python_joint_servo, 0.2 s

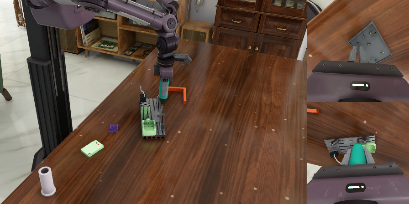R joints 101 17 -124 75 -62 18 -57, 562 -124 185, 0 -1 -100, 43 -90 1, 36. L joints 58 78 -95 75 -53 2 53, 369 557 39, 0 1 -100, 57 82 1, 8. Torso joints 802. Base. Camera 901 -1229 873, -27 79 -54, 93 35 4
right.servo_j([1.764, 0.304, -2.171, 1.317, -1.085, 0.309, -0.990])
right.gripper.move(0.036)
left.servo_j([1.006, 1.359, -1.659, 1.303, -0.918, 0.043, 0.932])
left.gripper.move(0.008)
torso.move(0.802)
base.move(0.000, 0.000, 0.000)

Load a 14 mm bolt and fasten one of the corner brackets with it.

right.servo_j([1.760, 0.306, -2.172, 1.319, -1.081, 0.305, -0.989])
right.gripper.move(0.026)
left.servo_j([1.007, 1.359, -1.659, 1.304, -0.919, 0.043, 0.933])
left.gripper.move(0.009)
